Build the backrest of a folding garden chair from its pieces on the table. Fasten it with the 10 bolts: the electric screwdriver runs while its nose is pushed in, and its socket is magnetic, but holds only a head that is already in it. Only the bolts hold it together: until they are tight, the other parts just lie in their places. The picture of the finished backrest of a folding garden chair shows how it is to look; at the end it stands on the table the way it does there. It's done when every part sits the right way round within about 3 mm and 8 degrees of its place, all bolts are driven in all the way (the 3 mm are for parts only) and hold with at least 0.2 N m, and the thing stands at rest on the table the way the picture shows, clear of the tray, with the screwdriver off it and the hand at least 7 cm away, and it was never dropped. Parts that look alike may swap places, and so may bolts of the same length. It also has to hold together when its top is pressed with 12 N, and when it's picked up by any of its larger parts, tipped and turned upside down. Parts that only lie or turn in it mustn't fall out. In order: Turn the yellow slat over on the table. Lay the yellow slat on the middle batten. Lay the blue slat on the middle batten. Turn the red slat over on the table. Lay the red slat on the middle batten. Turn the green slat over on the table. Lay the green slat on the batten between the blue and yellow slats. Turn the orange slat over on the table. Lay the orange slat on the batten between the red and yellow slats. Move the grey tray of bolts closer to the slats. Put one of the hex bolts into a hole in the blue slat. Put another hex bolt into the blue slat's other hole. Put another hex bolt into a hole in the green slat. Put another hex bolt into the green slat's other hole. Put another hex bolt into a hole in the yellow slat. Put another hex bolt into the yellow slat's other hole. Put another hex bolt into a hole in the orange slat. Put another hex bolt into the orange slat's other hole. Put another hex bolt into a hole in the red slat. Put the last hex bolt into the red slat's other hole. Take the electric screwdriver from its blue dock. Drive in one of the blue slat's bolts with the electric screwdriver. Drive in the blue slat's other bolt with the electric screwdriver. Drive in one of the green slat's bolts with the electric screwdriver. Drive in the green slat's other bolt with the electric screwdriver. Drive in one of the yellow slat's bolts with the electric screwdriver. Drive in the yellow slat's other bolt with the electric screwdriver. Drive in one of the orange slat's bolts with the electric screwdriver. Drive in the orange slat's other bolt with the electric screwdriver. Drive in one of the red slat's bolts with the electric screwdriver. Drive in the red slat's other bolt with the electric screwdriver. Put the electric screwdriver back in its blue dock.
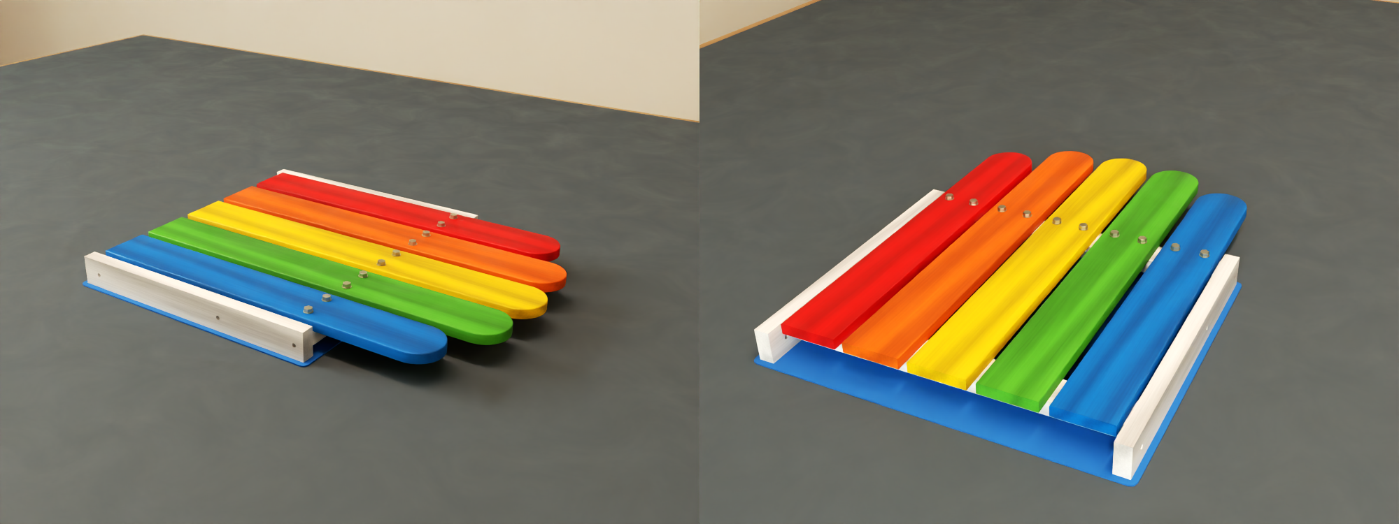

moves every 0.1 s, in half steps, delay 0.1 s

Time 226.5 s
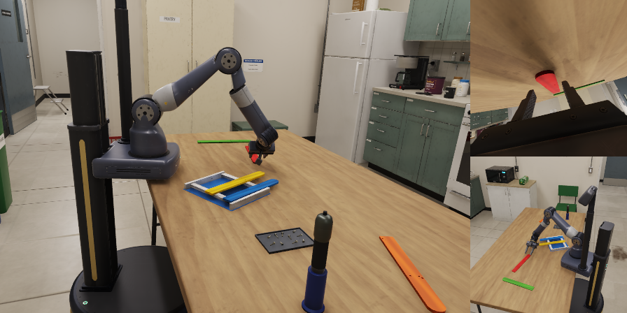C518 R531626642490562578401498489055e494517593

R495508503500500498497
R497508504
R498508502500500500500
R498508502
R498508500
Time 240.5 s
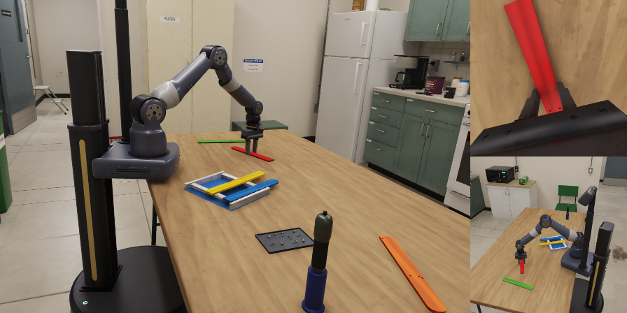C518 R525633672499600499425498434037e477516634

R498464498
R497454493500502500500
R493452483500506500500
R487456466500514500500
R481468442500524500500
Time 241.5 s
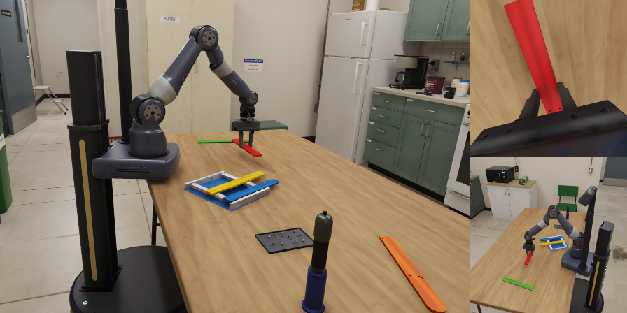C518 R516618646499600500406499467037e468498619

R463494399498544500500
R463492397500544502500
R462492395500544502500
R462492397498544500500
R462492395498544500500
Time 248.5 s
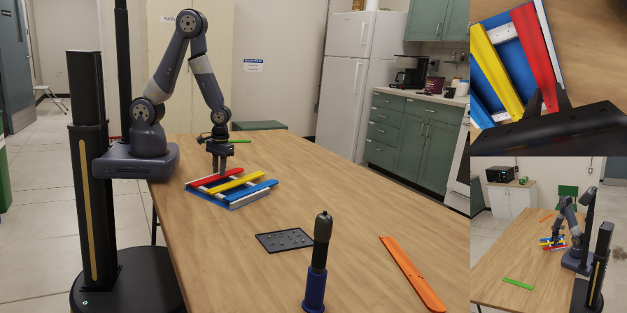C518 R489625575499600500426499568028e461487580

R500500498500500500490
R500502498
R498504500
R498506500
R500506500
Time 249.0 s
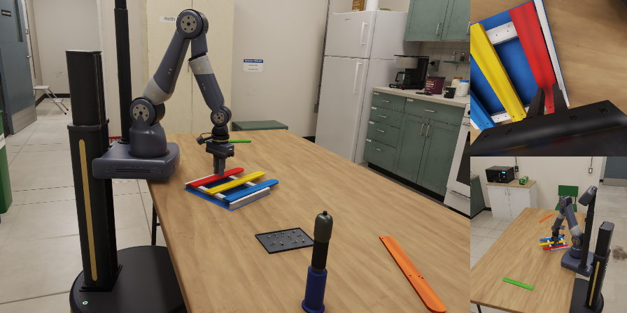C518 R489626575499600500426499568018e462487579

R500506500
R498506500
R498504500
hold
hold
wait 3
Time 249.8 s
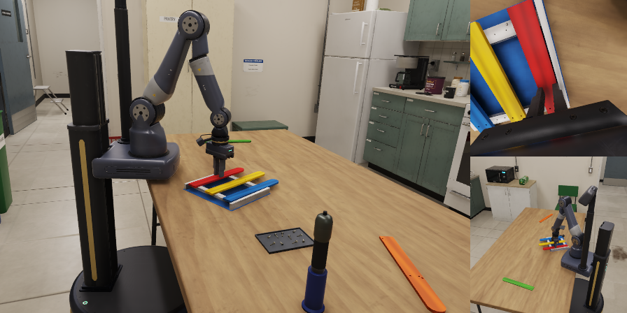C518 R489627575499600500426499568018e463488579

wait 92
R498500500
R498494500
R498484500
R500472502500498500500
R498466510502488498504
R494466525505472497500
R488472541507454497500
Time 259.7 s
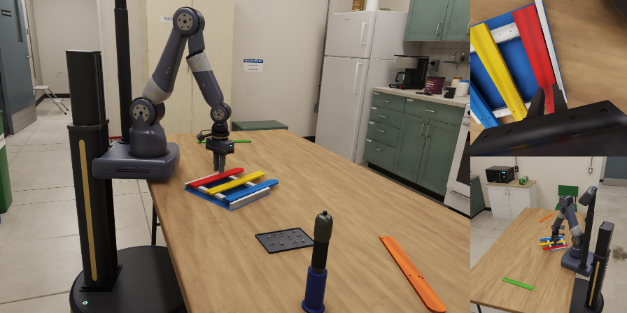C518 R489622576500600501424499565020e457485581

R483484558509436495500
R479492570513424496500
R478496576514416498500
R473498579514412500504
R473498579516412502500
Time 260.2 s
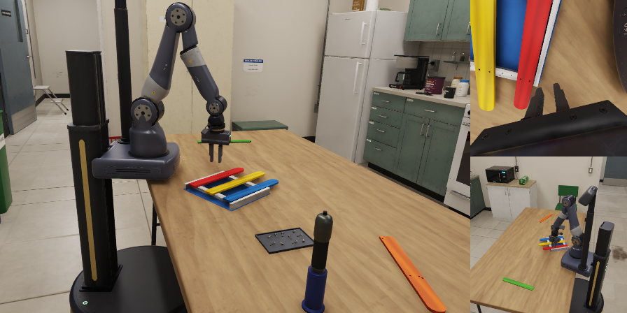C518 R485617592499599510400499508022e451482587

R473498579515412504503
R473498579515410506500
R472498577513410508500
R472498577512410512500
R470498574510412514505
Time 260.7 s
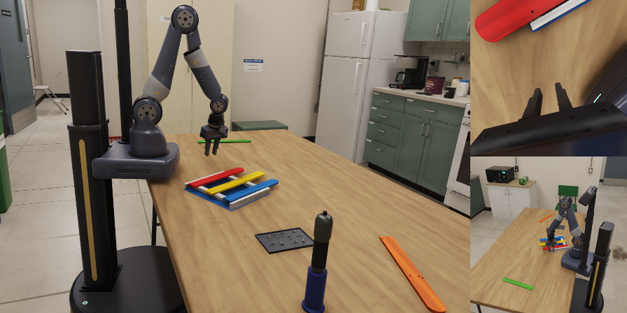C518 R477617614483597516428499431029e453483596

R470496574508412513500
R470498572504410515500
R473498571501410516500
R475498569499412516505
R478498565498414514500
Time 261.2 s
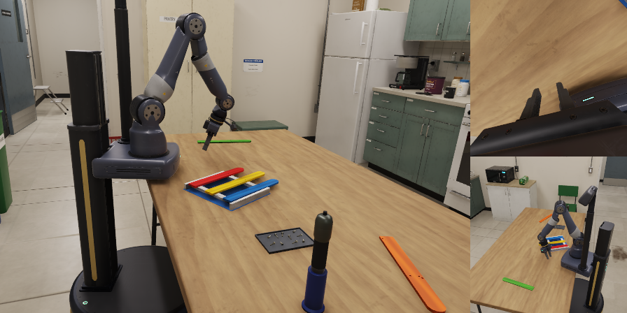C518 R470616634463593496505498400034e456488613

R480498566496412514500
R482498564494414513500
R482498564490414511504
R484498566489412508500
R486498567489412506503
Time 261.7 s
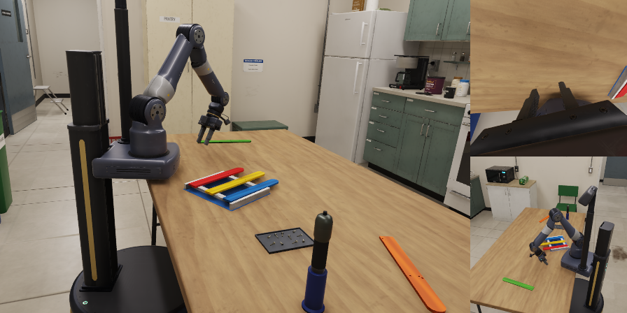C518 R465616652470587461578499437043e452497635

R487498567487412504500
R489496569486412502500
R489496571486412500500
R491496573486414498505
R492496578489414494500
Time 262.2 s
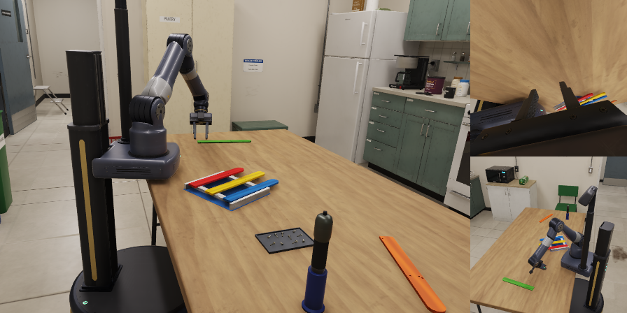C518 R462615672511579440598499518046e438506652

R491496582489412492500
R491496582489410490500
R491496584492412489504
R489496585494412487500
R488498587496414487500
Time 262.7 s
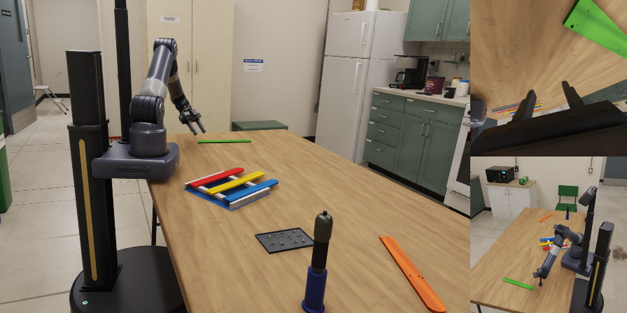C518 R459614694560570462553500585055e421511659

R487502583500420488500
R489510571502430490503
R489522555501446492500
R495534534503468496500
R498538514502484498500
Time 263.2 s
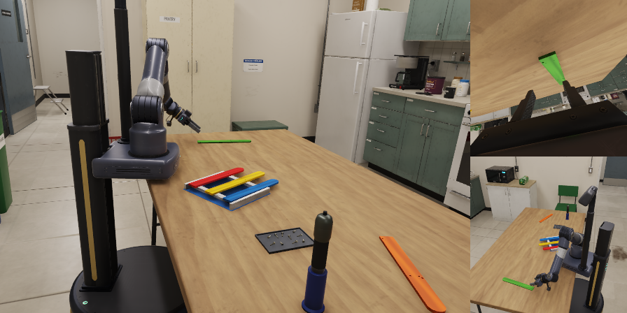C518 R456616716578562510487501599058e413512660

R500536500
R500526498
R502516498
hold
hold
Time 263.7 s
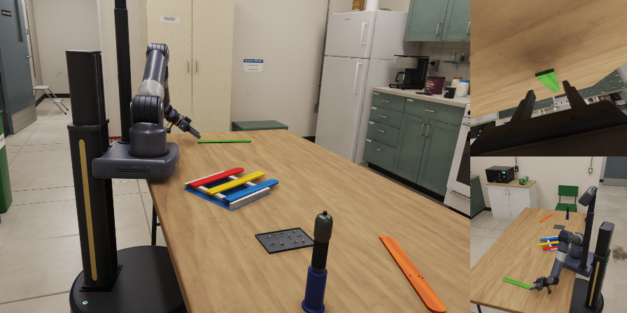C518 R456624718578561516480500598058e413517663

R500498498
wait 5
R500500498500500500503
R502502498
R502504500500500500496
R504508501
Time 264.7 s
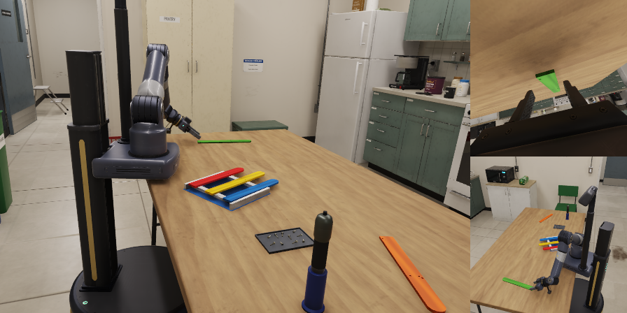C518 R456625718578561516480500598061e413517664

R504510499500500500497
R504508499
R504508501
R504508501
R502508498
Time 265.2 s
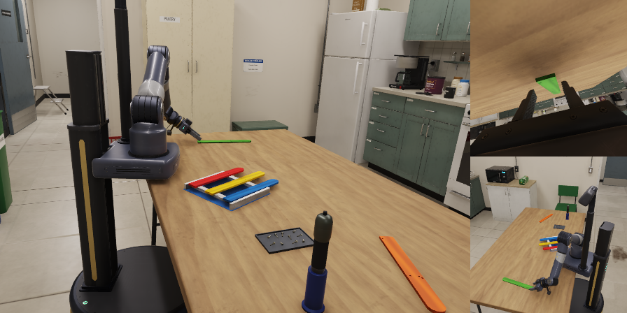C518 R457627718578561516480500598053e413519665

R500508498
R500510498500498500503
R500510500
R502510498500500500496
R500510498
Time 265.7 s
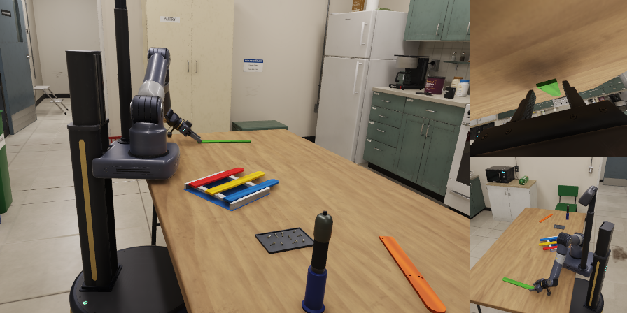C518 R457630718577561516479500598056e413521666

R500510498
hold
R500498498
hold
hold
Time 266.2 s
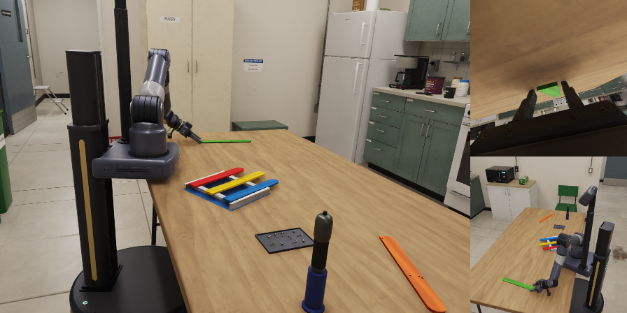C518 R457631718578561516480500598052e413522667

R500500498
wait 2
R500500498500500500460
R500500498500500502460
R500500498500500502460
R500500498500500500460
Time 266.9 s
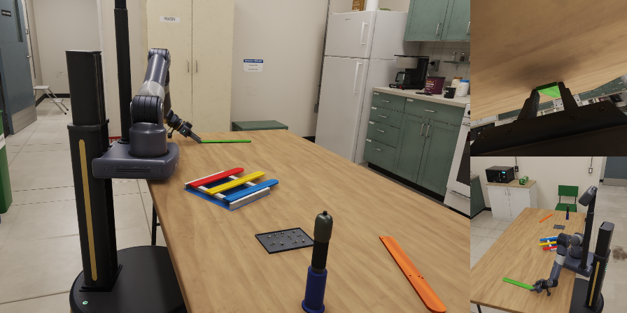C518 R457631718577562516479500598038e413522667

hold
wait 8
R500496498
R500492498
R502482498502502502500
R502470498501502504500
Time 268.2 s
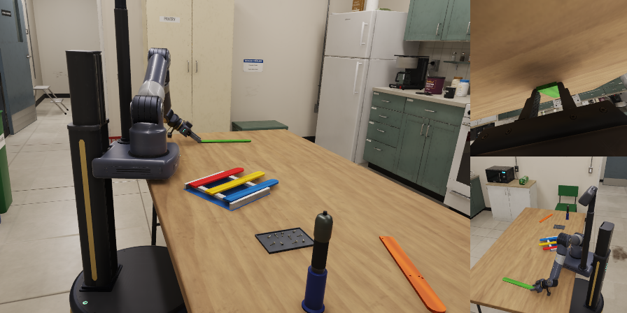C518 R457631718577562516480500598037e413522666

R500452498499504508500
R501434496496506514500
R503418496497508520500
R503410496496510526500
R503402494495512530500
